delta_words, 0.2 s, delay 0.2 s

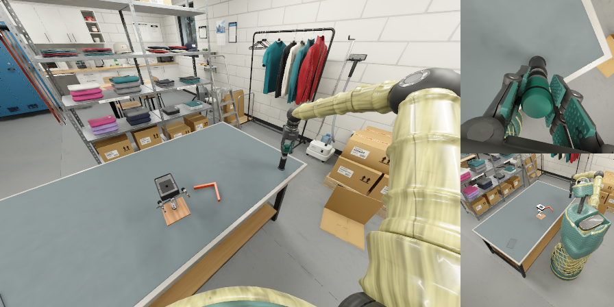R 353 549 802, 0 100 0, 99 0 -16, 32. Base. Head -14 36. Camera 709, 0 59 81, 100 0 0

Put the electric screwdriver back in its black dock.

R right 0 tipaway 0 open 24 B500500500 E501500
